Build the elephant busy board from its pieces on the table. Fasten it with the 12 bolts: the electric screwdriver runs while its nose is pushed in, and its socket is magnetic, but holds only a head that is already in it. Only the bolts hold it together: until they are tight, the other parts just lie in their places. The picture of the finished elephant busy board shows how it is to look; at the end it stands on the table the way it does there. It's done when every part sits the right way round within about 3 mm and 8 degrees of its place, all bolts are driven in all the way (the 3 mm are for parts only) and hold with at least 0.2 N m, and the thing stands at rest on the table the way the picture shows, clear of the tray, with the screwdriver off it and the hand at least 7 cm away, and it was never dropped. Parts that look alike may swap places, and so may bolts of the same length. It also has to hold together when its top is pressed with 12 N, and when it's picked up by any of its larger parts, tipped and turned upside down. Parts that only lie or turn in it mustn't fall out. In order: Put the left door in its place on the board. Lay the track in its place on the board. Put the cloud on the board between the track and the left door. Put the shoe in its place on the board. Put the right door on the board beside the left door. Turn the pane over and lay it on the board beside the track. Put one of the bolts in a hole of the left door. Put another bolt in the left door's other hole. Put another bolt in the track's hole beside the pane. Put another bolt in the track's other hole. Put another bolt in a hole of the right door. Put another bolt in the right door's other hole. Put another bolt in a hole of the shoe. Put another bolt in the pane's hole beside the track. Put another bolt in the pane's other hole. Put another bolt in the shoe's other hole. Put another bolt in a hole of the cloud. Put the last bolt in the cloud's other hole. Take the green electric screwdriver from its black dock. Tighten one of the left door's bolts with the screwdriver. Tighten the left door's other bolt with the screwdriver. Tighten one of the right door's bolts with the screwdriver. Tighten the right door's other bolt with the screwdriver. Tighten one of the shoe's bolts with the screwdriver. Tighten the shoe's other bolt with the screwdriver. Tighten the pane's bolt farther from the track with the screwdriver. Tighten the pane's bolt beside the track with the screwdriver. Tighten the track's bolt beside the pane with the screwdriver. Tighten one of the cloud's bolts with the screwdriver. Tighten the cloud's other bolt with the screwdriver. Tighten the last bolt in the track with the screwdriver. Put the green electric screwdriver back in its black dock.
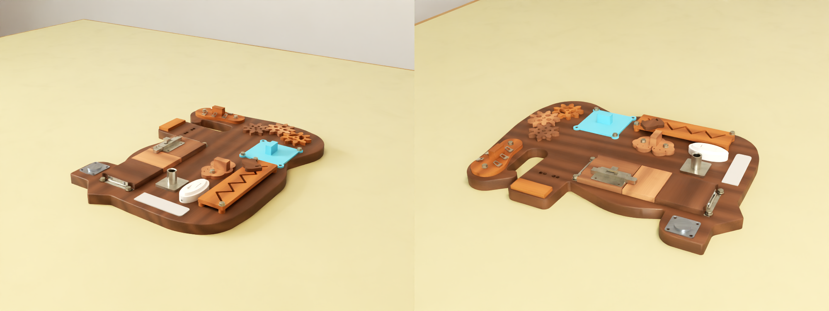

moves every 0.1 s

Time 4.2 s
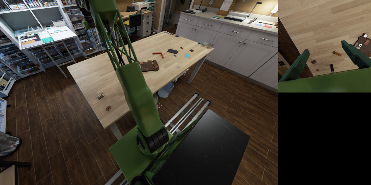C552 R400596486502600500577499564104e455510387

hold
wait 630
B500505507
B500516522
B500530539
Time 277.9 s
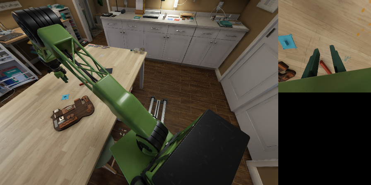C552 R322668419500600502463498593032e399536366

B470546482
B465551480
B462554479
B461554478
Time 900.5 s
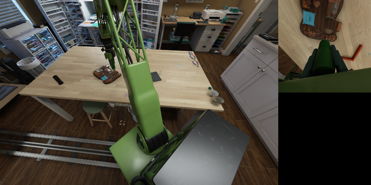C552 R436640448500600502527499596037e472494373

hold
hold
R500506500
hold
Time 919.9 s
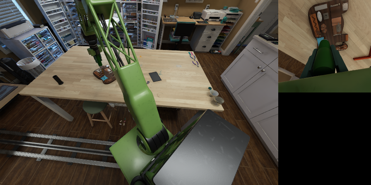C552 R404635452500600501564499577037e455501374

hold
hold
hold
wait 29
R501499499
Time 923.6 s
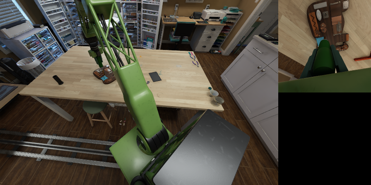C552 R405638451500600503564498577037e455501374

R501502499
R500502500
hold
R500501500
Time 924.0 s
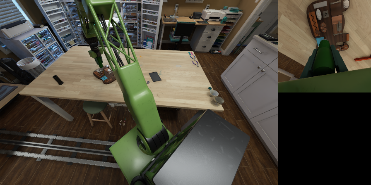C552 R405639451500600502564498577037e455501374

R500502499
hold
R500502500
hold
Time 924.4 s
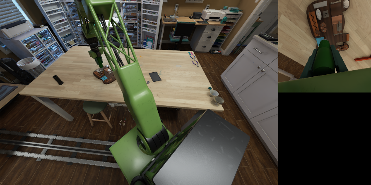C552 R405639450500600503564498577037e455501374

hold
hold
hold
hold
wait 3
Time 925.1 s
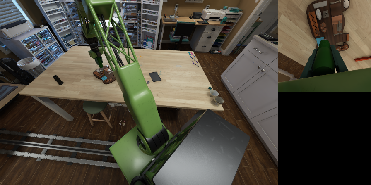C552 R405639450500600502564498577037e455501374

hold
hold
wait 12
R500503500
R500505500
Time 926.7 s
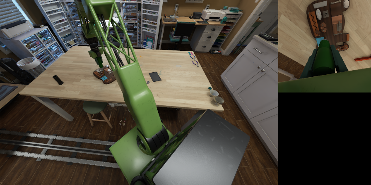C552 R405639450500600502564498577037e455501374

R500505500
R500505500
hold
R500504500
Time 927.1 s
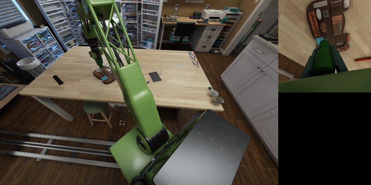C552 R405640450500600502564498577037e454502375

R500505501
hold
R500505500
R500505500
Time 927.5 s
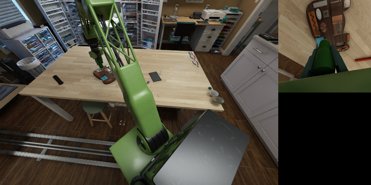C552 R405641451500600502564498577037e454502375

R500506500
hold
hold
hold
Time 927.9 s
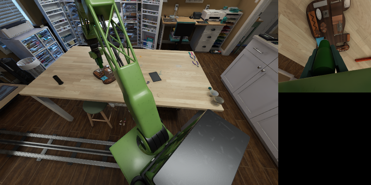C552 R405641450500600502564498577037e454502375

R500506501
hold
hold
R500506500
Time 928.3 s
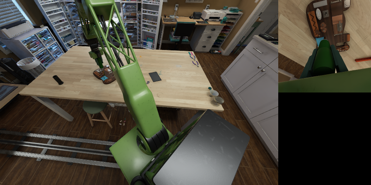C552 R405641451500600502564499577037e454502376

hold
hold
hold
R500506500
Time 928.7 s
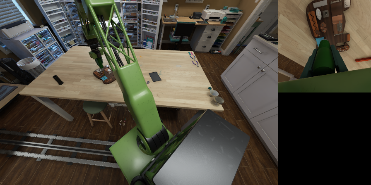C552 R405641451500600502564498577037e454502375

hold
hold
R500506501
hold
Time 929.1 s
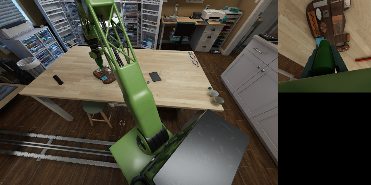C552 R405641451500600502564498577037e454502376

hold
R500506500
hold
R500506500
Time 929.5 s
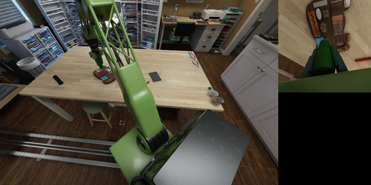C552 R405641451500600502564498577037e454502376

hold
hold
R500506501
hold
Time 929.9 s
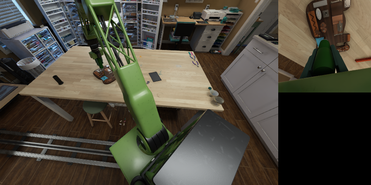C552 R405641451500600502564498577037e454503376

hold
R500507500
hold
hold
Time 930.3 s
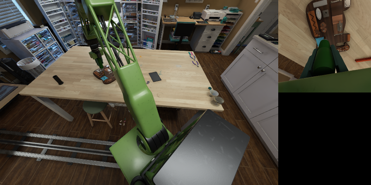C552 R405641451500600502564498577037e454503376

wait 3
R500505501
R500495501500498500500
R500484501500495500500
R500480500
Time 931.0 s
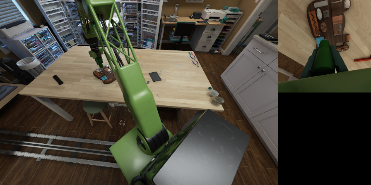C552 R405639451500600502561499579037e455501374

R500482500
R500490500
hold
hold
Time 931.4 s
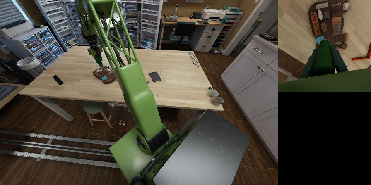C552 R405634450500600502560498580037e456500373

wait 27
R499499500
R491500499
R480501497
R476501496
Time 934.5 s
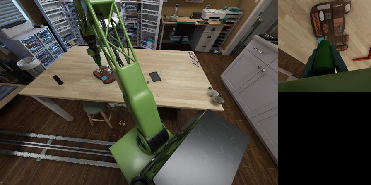C552 R401635450500600502560499580037e454501373

R480501498
R488500500501499501500
hold
hold
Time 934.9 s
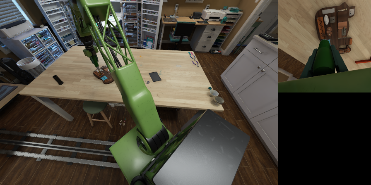C552 R395635450499600503560498580037e450502373

hold
hold
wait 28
R502499498500501500500
R505500496499501500500
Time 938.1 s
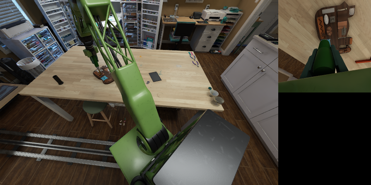C552 R396636449499600503560498580037e451502372

R507501495499501499500
R505502497
R501502499
R500502500
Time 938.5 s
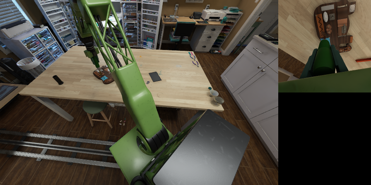C552 R398637448500600502561498579037e451502372

R500501500
R500500500
R500501500
hold
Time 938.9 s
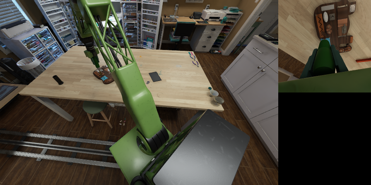C552 R398637448500600502561498579037e451502373

R500502500
hold
hold
hold
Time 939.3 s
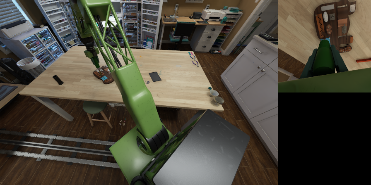C552 R398637448500600502561498579037e451502373

hold
hold
hold
hold
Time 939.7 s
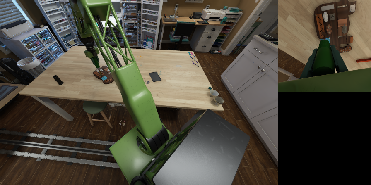C552 R398637448500600502561498579037e451502373

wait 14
R500502500
R499503501
R499505501
hold
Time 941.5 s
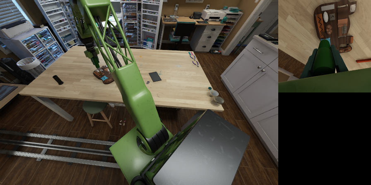C552 R397638448500600502561499579037e450503373

R500504500
R500504500
R500505500
R500504500
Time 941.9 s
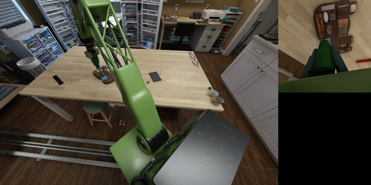C552 R397639448500600502561498579037e450503374

R500504500
R500505500
R500505500
R500506500
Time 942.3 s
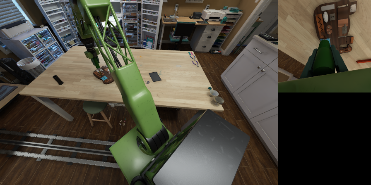C552 R397639448500600502561498579037e450503374

hold
hold
hold
hold
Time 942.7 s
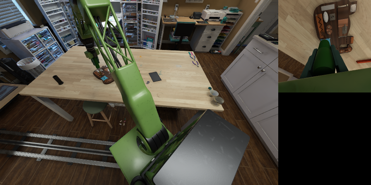C552 R397639448500600502561498580037e450503374

R500506500
hold
hold
R500506501
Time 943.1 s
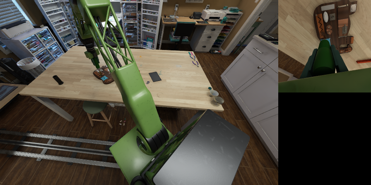C552 R397639448500600502561498580037e450503374

hold
R500506500
R500506500500500500500
hold
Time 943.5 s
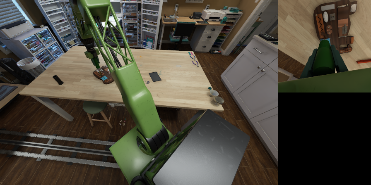C552 R397639448500600502561499580037e450503374

hold
R500506500
hold
hold
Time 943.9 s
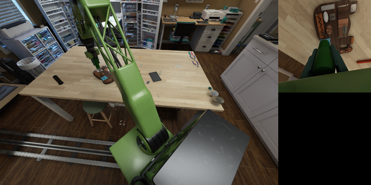C552 R397640448500600502561499580037e450503374

R500506500
hold
hold
R500506500
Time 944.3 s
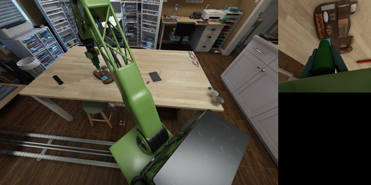C552 R397640448500600502561499580037e450503374

hold
R500506500
hold
R500506500
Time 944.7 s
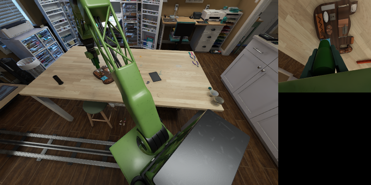C552 R397640448500600502560499580037e450503374

hold
hold
hold
hold
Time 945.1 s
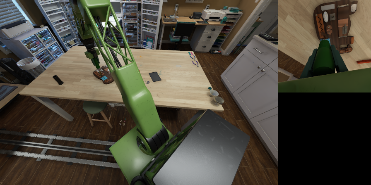C552 R397640448500600502561499580037e450503374

hold
hold
R499500500500499500500
R500489500500496500500
R500481499500495500500
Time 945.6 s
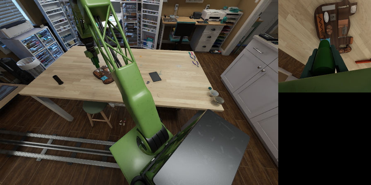C552 R397637448500600502558499582037e451503373

R500480499
R499486500
hold
R500498500
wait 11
R500499501
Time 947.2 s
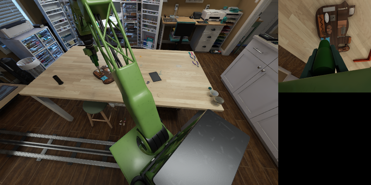C552 R397633448500600502557499582037e452500371

R500501510
R500503521
R500505526
R500504523
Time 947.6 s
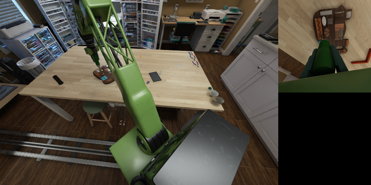C552 R397634455500600501557499582037e451504376

R500501514
hold
R500498500
hold
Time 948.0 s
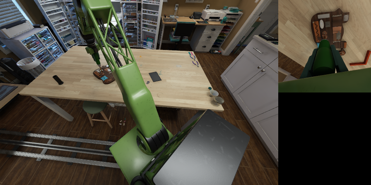C552 R397635459500600502557499582037e451506378

hold
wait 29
R502501498
R505505496501500501500
R505506496
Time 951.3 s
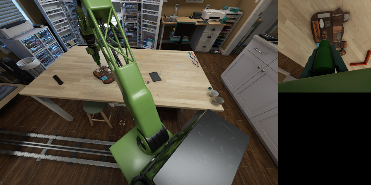C552 R398636458499600502557498582037e452505378

R503504498
R500503499
R500502500
R499501500
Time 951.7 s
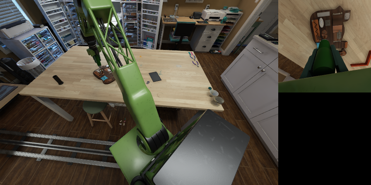C552 R399638457499600502557499582037e451506378

R499501500
hold
R500502500
R500502500
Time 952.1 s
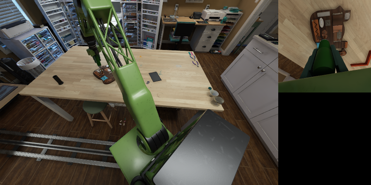C552 R399638457499600502557498582037e451506378

hold
hold
hold
hold
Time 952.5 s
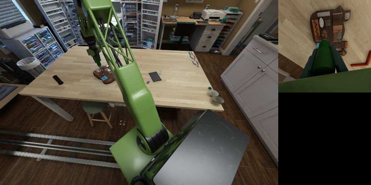C552 R399638457499600502557498582037e451506378

hold
hold
hold
hold
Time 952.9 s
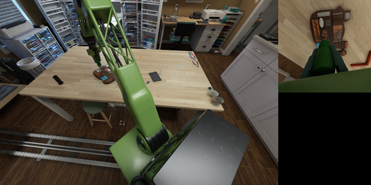C552 R399638457499600502557498582037e451506378

hold
hold
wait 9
R500502500
R500503500
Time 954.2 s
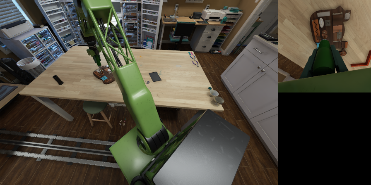C552 R399639457499600503557498582037e451506378

R500505500
R499505500
R499504500
R499505500
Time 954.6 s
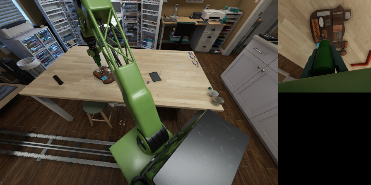C552 R399639457500600502557498582037e451506379

hold
R500505500
R500504501
R500505500
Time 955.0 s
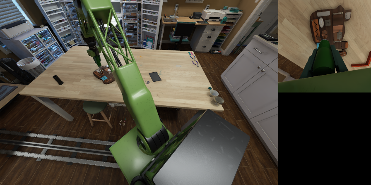C552 R399640458499600502557498582037e451507379

R499505500
R500506500
hold
hold
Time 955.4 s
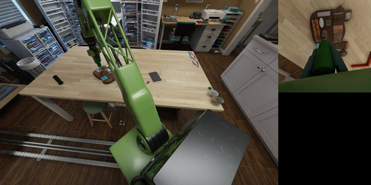C552 R398640457499600502557499582037e451507379

hold
hold
hold
hold
